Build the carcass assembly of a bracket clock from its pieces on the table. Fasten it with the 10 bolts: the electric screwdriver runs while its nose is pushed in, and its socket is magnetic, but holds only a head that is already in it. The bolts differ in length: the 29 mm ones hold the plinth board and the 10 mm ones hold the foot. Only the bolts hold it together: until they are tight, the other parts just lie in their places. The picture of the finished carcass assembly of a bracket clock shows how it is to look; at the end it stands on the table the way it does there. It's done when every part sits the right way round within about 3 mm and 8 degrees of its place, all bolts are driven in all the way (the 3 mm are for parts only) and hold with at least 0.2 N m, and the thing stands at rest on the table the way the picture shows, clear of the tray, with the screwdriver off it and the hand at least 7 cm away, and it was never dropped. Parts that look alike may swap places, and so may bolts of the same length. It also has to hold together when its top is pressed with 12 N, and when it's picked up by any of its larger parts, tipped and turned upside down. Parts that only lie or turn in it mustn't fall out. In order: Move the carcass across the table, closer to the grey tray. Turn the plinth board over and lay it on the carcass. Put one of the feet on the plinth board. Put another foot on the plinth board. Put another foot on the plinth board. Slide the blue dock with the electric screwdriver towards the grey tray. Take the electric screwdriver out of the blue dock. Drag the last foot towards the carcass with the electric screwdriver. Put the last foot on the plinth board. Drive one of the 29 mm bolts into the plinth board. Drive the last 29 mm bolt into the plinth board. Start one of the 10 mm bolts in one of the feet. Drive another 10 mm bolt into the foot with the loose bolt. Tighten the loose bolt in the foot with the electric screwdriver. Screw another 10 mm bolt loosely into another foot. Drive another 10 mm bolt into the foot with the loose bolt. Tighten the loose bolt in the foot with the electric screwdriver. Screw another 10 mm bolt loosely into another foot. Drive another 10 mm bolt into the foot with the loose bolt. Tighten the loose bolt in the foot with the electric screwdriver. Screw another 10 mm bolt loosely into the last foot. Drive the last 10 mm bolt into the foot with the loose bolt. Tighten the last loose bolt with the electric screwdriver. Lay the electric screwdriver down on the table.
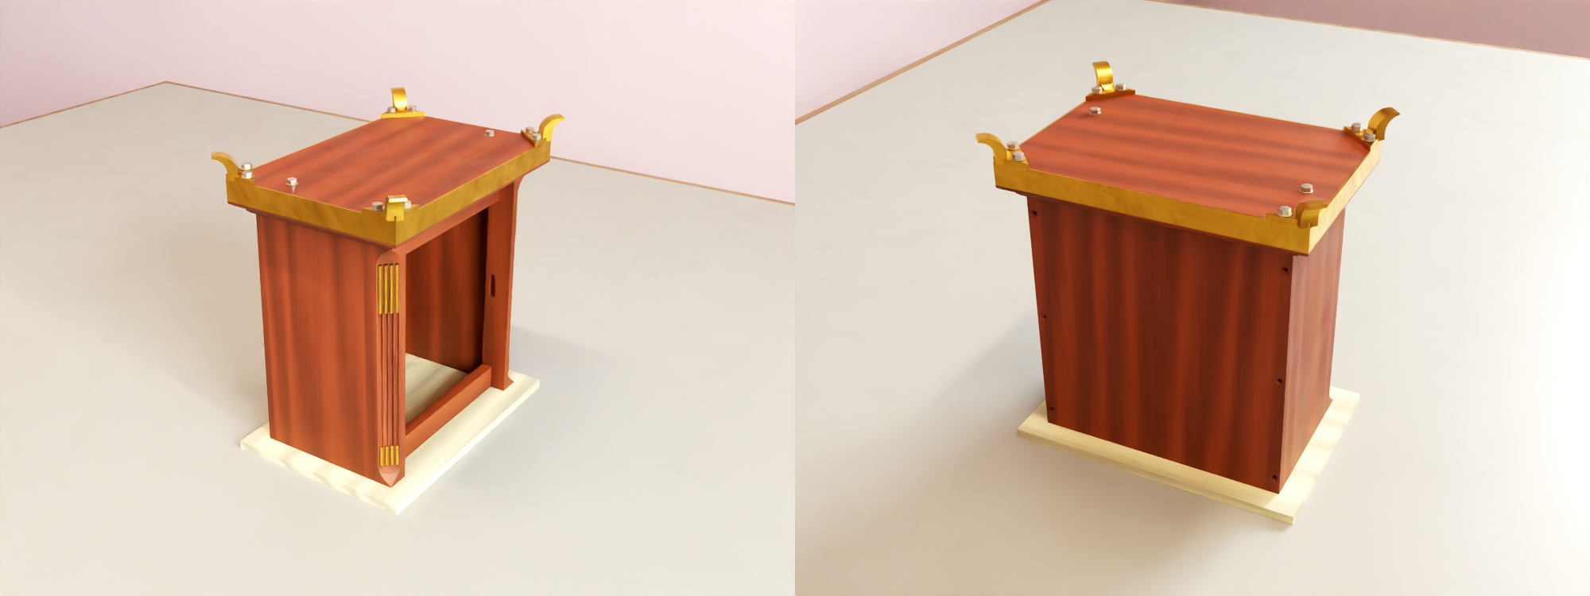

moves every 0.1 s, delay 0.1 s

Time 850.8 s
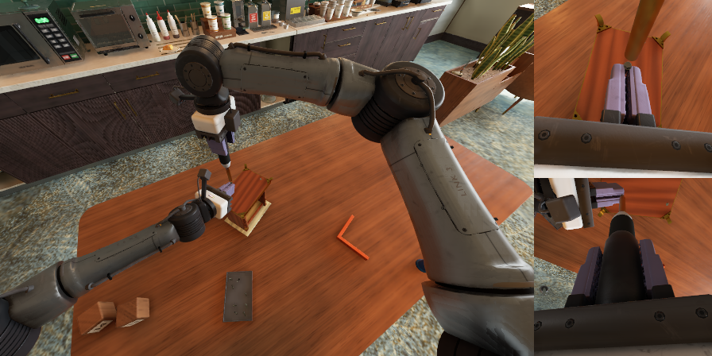C554 R471579332499600500529500596034e552542321 L469624332545538580587501451002e390587240 E473554

R500504500
R500503501
R500502501
R500502500
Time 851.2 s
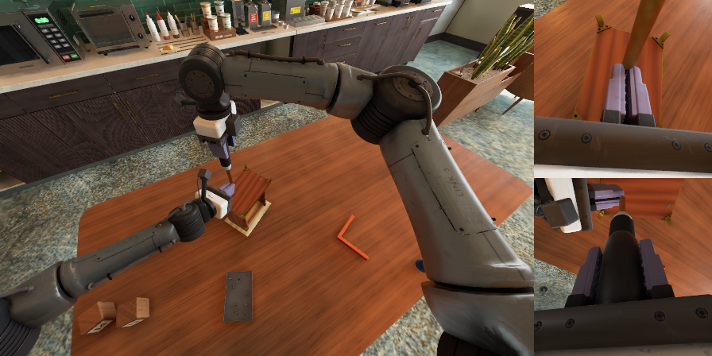C554 R472581332499600500529500596034e552544321 L469624332545538580587501451002e390587240 E473554

R500502500
R500503500
R500503500 L501498501502500499500
R500503500 L501498501506500496500
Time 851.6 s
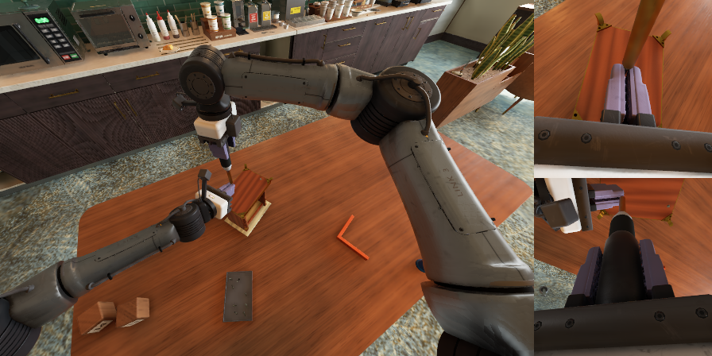C554 R472582333499600500529500596034e552544322 L469624332545539580587501451003e390587240 E473554

R500504500 L501498501509500494500
L501498501511500494500
R499504500 L501498502511500494509
R499505500 L501498502512500494500
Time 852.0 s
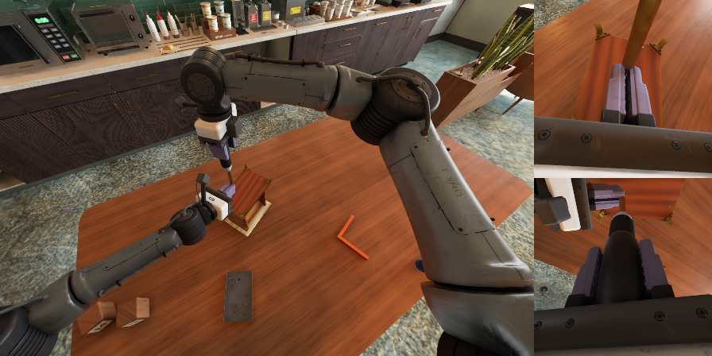C554 R472582332499600500529500596034e553544322 L469624333547528584587500451003e391598236 E473554

L501498502511500494500
L502498501511500494500
R500503500 L501498502510500494500
hold
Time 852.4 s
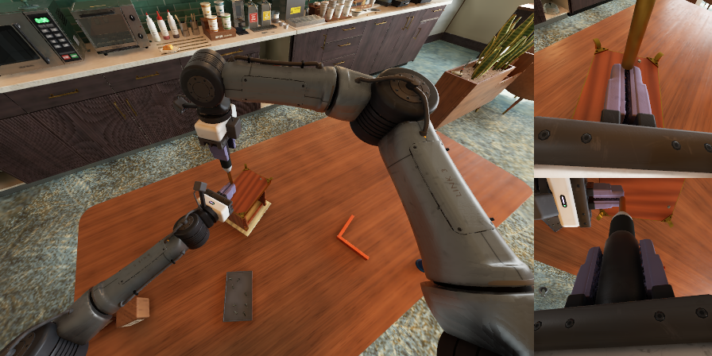C554 R472583332499600500529500596034e552544322 L470624333549511586587500451003e396615230 E473554

hold
hold
R499501500
R500499500
